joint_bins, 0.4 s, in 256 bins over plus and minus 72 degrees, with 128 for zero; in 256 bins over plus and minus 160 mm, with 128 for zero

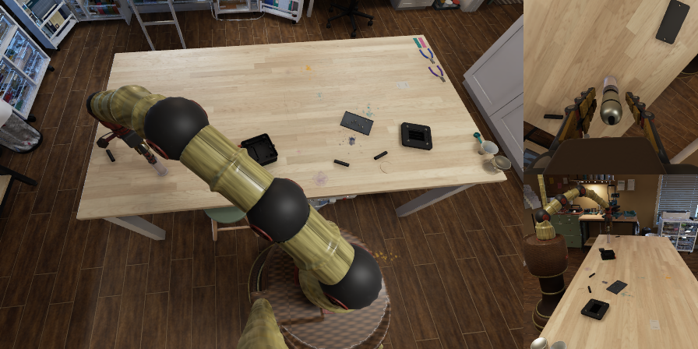R joints -50 57 3 62 0 58 102, 534 596 159, 0 -1 -100, -78 -62 1, 62. Torso joints 260. Base. Camera 38 194 968, 41 -4 -91, -9 -100 1

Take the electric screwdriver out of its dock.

128 128 128 128 128 128 128 120 128 128 128 128
